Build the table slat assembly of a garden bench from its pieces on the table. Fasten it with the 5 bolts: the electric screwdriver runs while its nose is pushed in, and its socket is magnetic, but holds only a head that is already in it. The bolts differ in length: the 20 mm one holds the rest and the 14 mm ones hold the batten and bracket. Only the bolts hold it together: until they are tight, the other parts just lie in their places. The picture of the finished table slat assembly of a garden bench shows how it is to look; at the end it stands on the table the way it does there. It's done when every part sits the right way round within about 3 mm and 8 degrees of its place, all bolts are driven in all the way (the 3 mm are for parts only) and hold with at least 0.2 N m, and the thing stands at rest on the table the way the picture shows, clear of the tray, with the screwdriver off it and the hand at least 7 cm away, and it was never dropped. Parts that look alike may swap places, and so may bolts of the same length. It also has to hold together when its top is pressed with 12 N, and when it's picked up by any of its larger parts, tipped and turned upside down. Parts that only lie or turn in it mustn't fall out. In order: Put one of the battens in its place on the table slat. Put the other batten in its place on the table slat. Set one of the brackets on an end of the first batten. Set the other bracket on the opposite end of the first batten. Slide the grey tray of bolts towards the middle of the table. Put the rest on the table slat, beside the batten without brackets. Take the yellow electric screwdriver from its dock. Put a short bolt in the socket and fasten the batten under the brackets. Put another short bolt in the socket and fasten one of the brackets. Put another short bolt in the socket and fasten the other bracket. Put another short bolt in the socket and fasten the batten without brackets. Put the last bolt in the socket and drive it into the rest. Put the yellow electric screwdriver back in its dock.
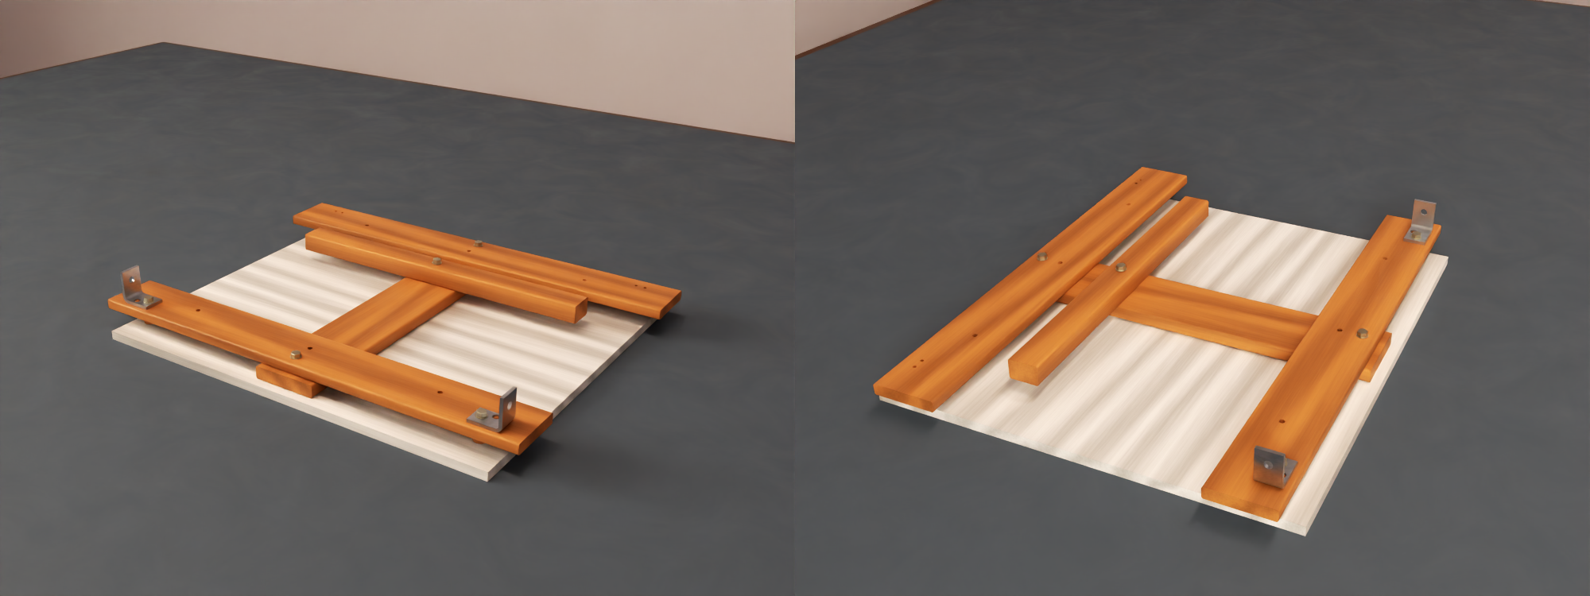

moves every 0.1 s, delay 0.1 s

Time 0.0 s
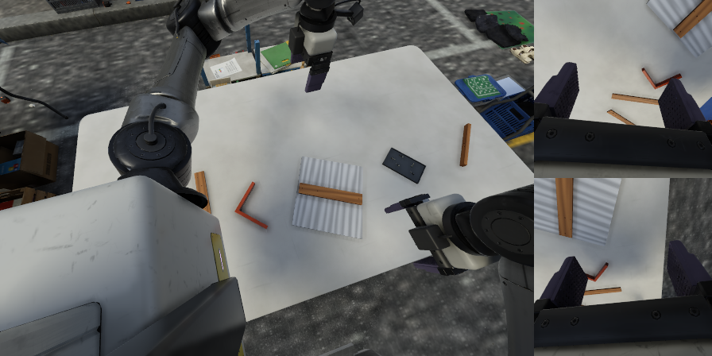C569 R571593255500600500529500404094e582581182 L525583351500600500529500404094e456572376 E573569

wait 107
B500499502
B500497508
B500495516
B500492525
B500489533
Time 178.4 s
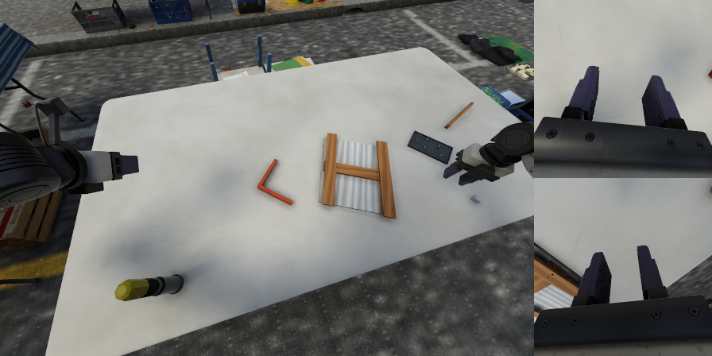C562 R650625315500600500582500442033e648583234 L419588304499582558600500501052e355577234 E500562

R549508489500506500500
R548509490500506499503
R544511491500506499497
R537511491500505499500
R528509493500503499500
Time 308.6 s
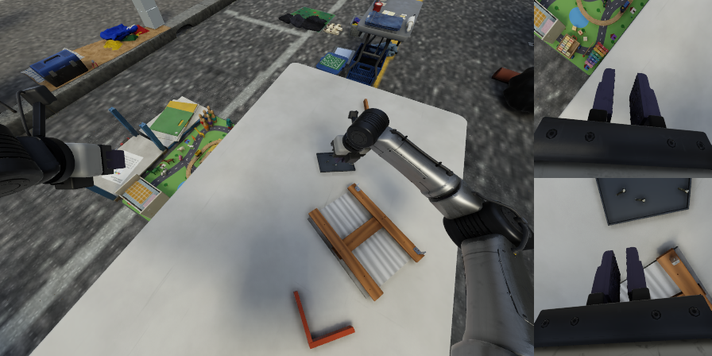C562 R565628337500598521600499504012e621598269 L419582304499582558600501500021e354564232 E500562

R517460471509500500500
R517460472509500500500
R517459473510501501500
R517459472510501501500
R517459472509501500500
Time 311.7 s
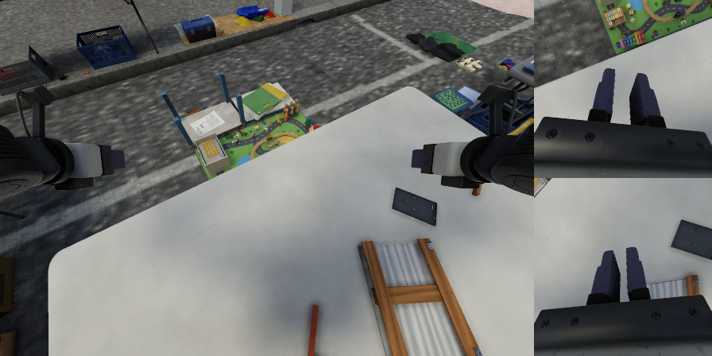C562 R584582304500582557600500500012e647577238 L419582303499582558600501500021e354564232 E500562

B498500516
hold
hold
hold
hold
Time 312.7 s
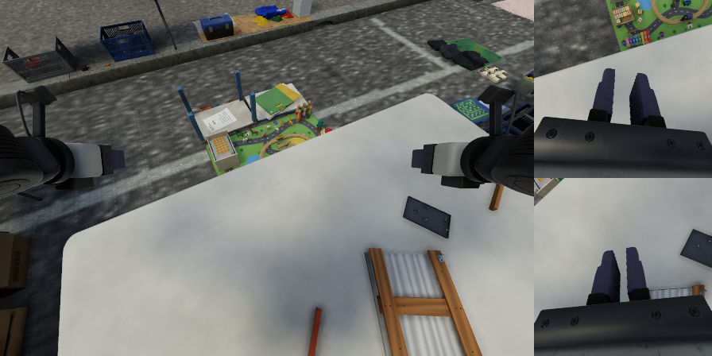C562 R584582304500582557600500500012e647577238 L419582303499582558600501500021e354564232 E500562

hold
R500501500 L500501500
R500505500e500505500 L500505500
R500513500e500513501 L500513500e500513499
R499521499e500522501 L499521499e500522500
R500526499e500527501 L499526499e500528500
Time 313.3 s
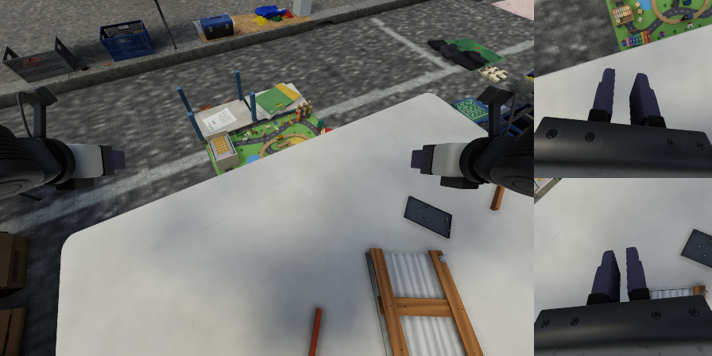C562 R584582304500582557600500500012e647578238 L419582303499582558600501500021e354565232 E500562

R500529500e500530501 L500530500e500530500
R500530501e500531501 L500531500e500530500
R500528500e500529501 L500528500e500528500
R500523500e501523501 L500522500e500523500
R500516500e501515501 L500515500
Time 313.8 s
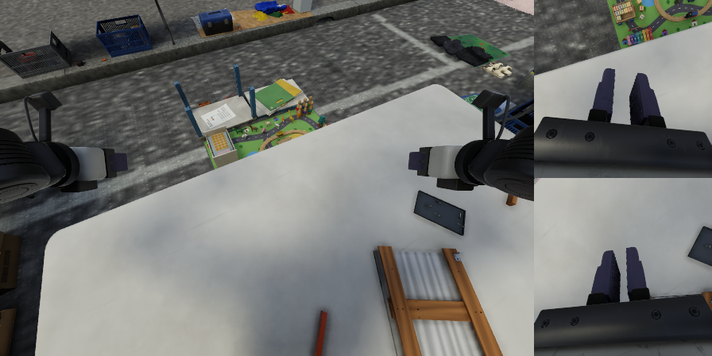C562 R584584304500582557600500500012e647579238 L419585303499582558600501500021e354566232 E500562

hold
hold
hold
L500502500
hold
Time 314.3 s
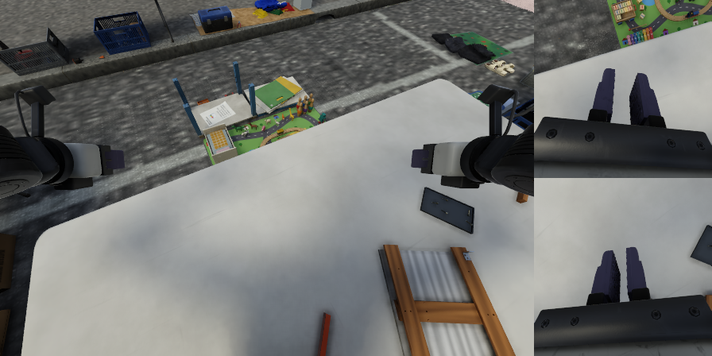C562 R584582304500582557600500500012e647577238 L419582303499582558600501500021e354565232 E500562

hold
hold
R500501500
R503502500
R508503500500501500503
R518506500499503500500
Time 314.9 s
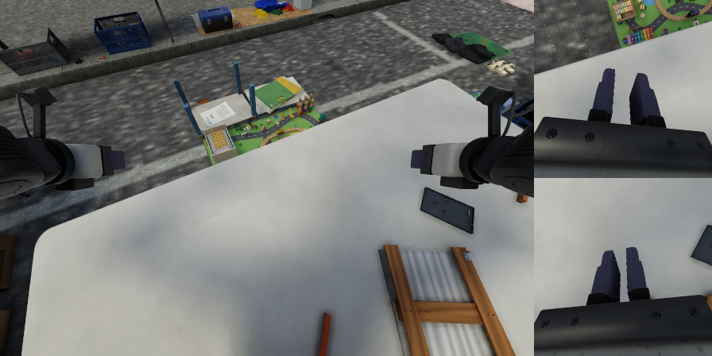C562 R585582304500582557600500500012e648577237 L419583303499582558600501500021e354565232 E500562

R528509501499505501506
R538513501499506501500
R545515501498507500509
R548516500498508500500
R549516501499508501503
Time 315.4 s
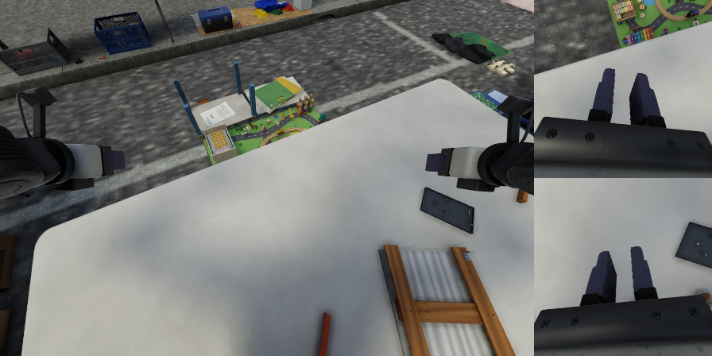C562 R603588305505584554600501490021e653571219 L419583303499582558600500500021e354565232 E500562

R550516501499508501500
R551516501498508500503
R550516501498508500500
R550516501499508500503
R549516501500508500500
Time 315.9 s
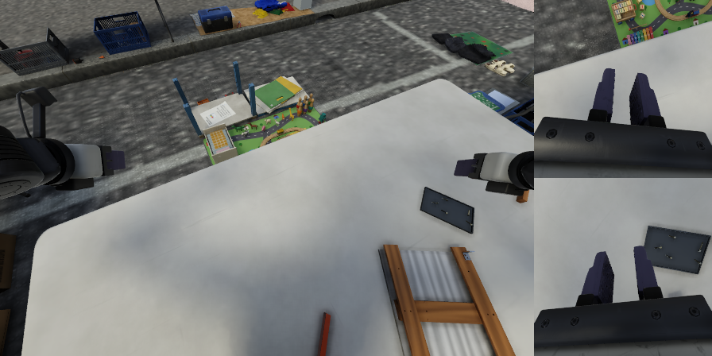C562 R626596305511585551597501477027e654565207 L419583303499582558600500500021e354565232 E500562

R550517500499509500503
R549517501499509500500e500499494
R550516501499508500503 Le500496499
R549515501500508499500e500503499
R549516501500508499503 Le500497499
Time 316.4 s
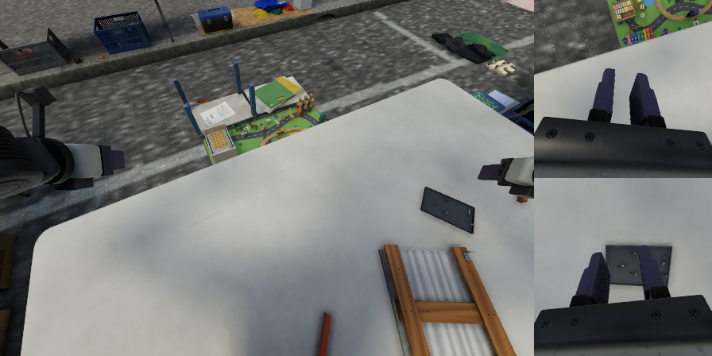C562 R652604306518586548593501463036e654562203 L419583303499582558600501500021e354565232 E500562

R549518502500508500500
R549515502500509500503
R549517502500509499500
R549516502500508499500
R549516501500508499500
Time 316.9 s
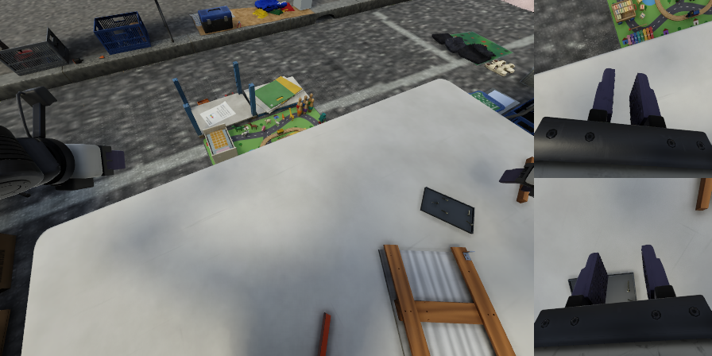C562 R680614307526586544586501449042e654566207 L419583303499582558600501500021e354564232 E500562

R550516501500509499505
R549516502501509499500
R548517502501508499500
R543515502501507499500
R537513502500506499503
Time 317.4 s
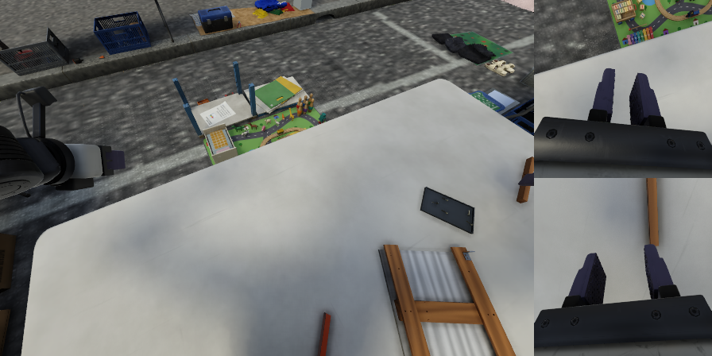C562 R706622307533585540577500437047e653575218 L419583303499582558600501500021e354564232 E500562

R528509502500505499500
R518506502501503500500
R509503501501502500500
L500500500
hold
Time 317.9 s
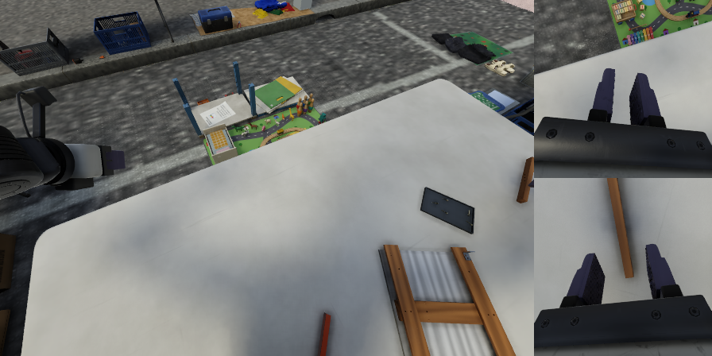C562 R717626308535585539573501432050e651580224 L419583303499582558600501500021e354564231 E500562

hold
hold
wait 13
R500502500500500500497
R500504500500499500507
R500509500500499500490
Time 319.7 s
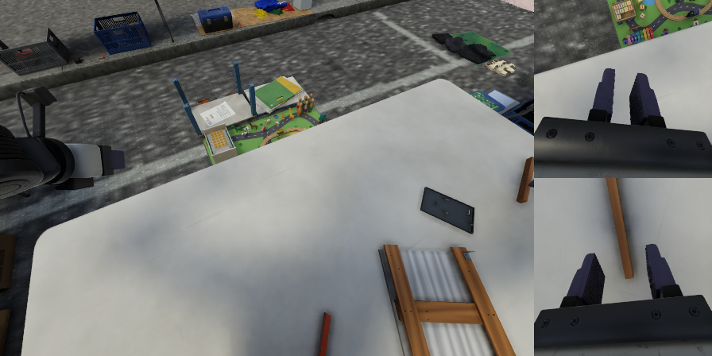C562 R717626308536585539573500432050e651580225 L419583303499582558600501500021e354564232 E500562

R499513500500499500500
R499518500499499500483
R499520500499498500500
R499520500500498500484
R500516500
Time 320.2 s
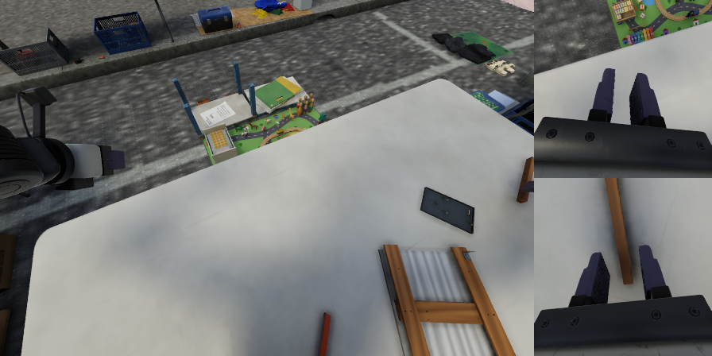C562 R717633308535585539575500434032e650583226 L419583303499582558600501500021e354564232 E500562

R500512500
R500508500
R500505500
R500503500
hold
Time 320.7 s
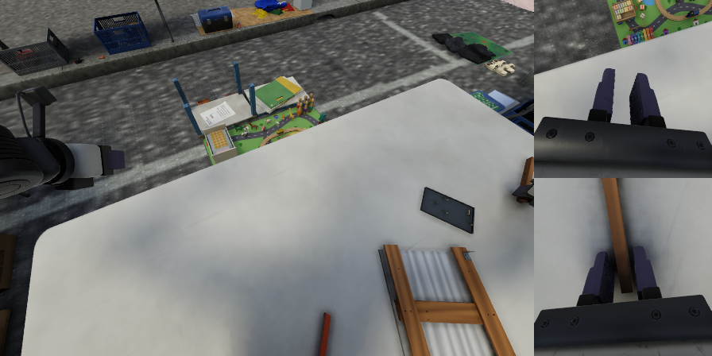C562 R716639308535585540575500434025e650585227 L419583303499582558600501500021e354564232 E500562

R500501500500500500474
hold
hold
hold
hold
hold
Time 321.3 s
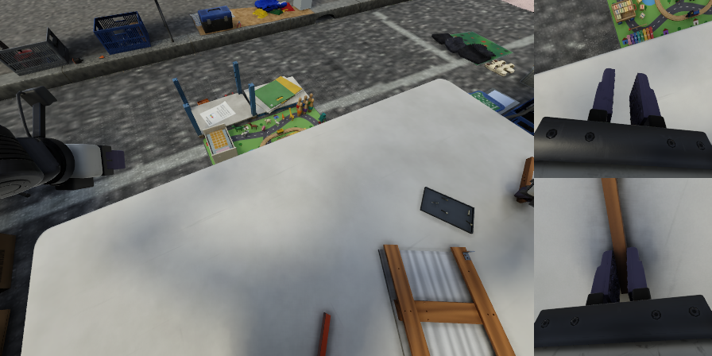C562 R717639308535585540575500434012e650585227 L419583303499582558600501500021e354564232 E500562

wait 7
R499501500
R498501498
R496501495
R494500490
R492500486
R491500482
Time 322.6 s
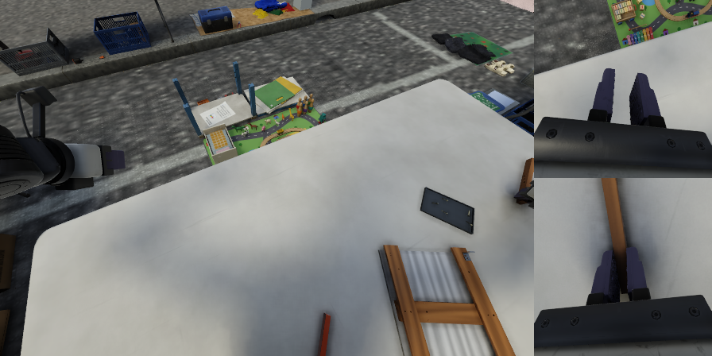C562 R715639305535585540575500434012e652582221 L419583303499582558600501500021e354564231 E500562

R489500478
R487500476
R486500474
R486500474500500500500
R486500474e501474478
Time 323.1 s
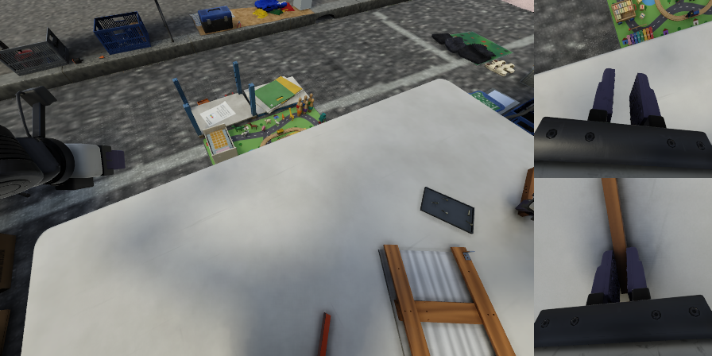C562 R709639295535585540575500434012e654572211 L419583303499582558600500500021e354564232 E500562

R486500474
R486500474
R486499473
R486500474
R487499475
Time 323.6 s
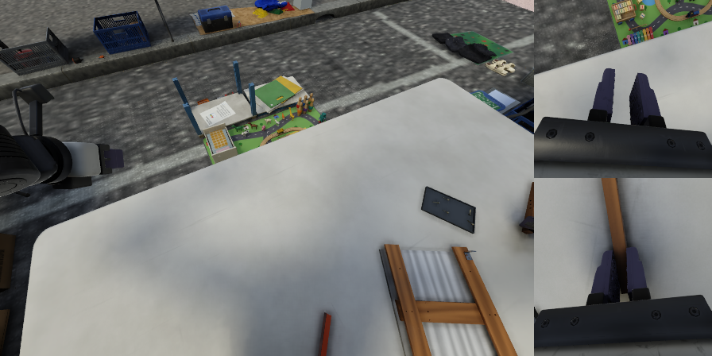C562 R702638281535585540575500434012e654557201 L419582303499582558600501500021e354563232 E500562

R486500475
R486500474
R486501474
R487500475
R486500475
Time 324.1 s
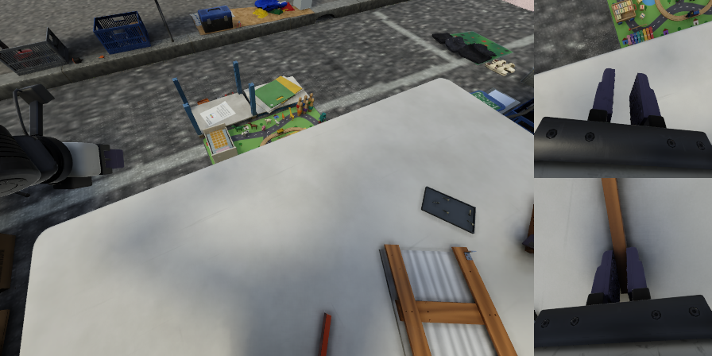C562 R695638268535585540575500434012e651546194 L419582303499582558600501500021e354564232 E500562

R486500475
R486500475
R487500476
R489501479
R491501482
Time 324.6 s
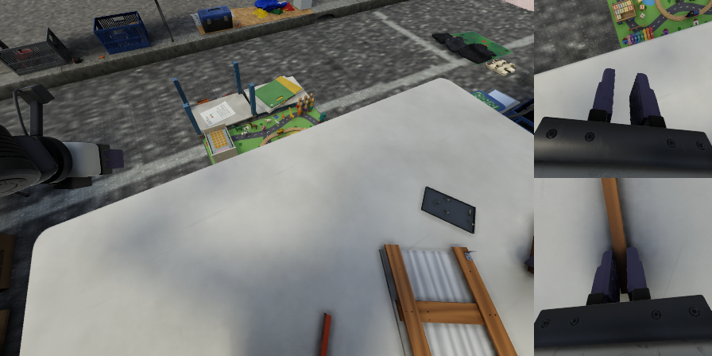C562 R688638255535585540575500434012e648540185 L419582303499582558600501500021e354564232 E500562

R493501486
R494500489
R497500494
R498501497
hold
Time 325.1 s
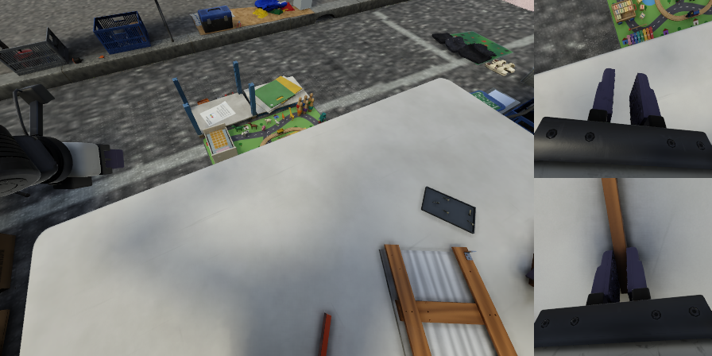C562 R685638248535585540575500434012e646539179 L419582303499582558600501500021e354564232 E500562

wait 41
R500501499500500500514
R500501499500500500512
hold
hold
hold
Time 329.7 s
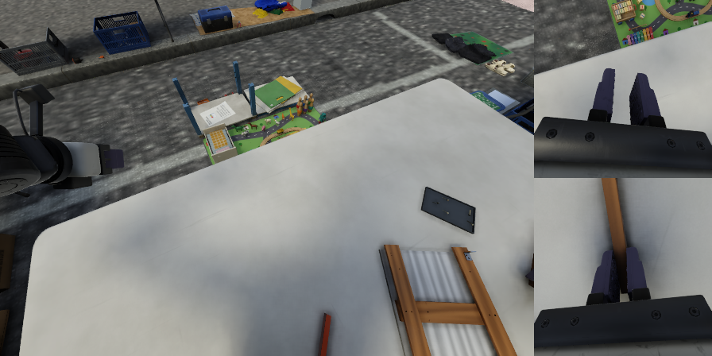C562 R684638248535585540575500434012e646539179 L419582303499582558600501500021e354564232 E500562

hold
R498500501
R498498501
R499494501
R500488502
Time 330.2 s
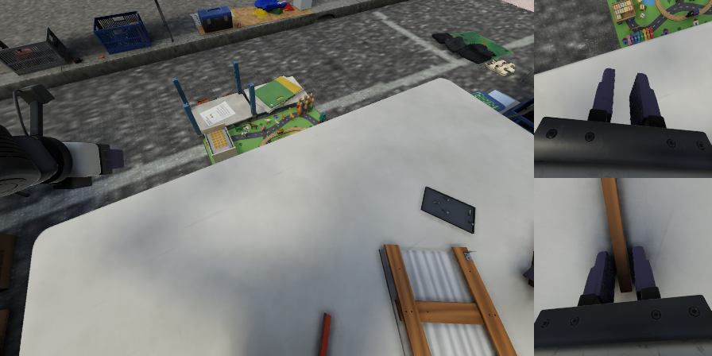C562 R684638248535585540575500434024e646538179 L419582303499582558600501500021e354564232 E500562

R498482504500499500500e496485501
R493478510500498500500
R487476517500497500500
R480477526499495501500
R475478533499493501500
